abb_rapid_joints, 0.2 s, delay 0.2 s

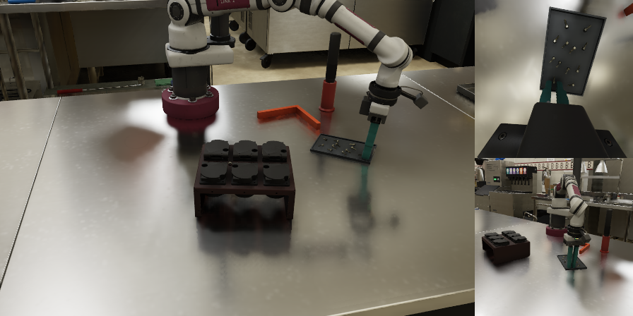R joints -45 72 44 -24 81 146, 387 377 16, -3 -8 -100, -83 55 -1, 9. Camera 1201 -133 531, -84 19 -51, 22 98 1
MoveAbsJ [-44.8,72.0,44.2,-24.5,81.2,146.0], vmax, fine, tool0;
g_MoveTo 9.3;

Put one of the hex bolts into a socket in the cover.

MoveAbsJ [-44.8,72.1,44.3,-24.4,81.0,146.1], vmax, fine, tool0;
g_MoveTo 12.4;
